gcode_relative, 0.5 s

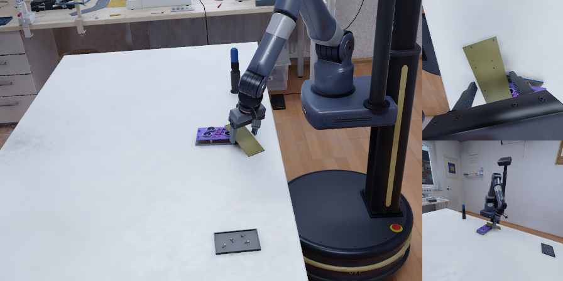R 408 276 36, 15 -28 -95, 87 50 -1, 76. Base. Camera 443 1758 900, 4 -86 -51, -100 -1 -8

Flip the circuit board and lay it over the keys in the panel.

G91 G1 X-0.6 Y-0.1 Z-0.3 A0.0 B-0.3 C0.0 S30.6
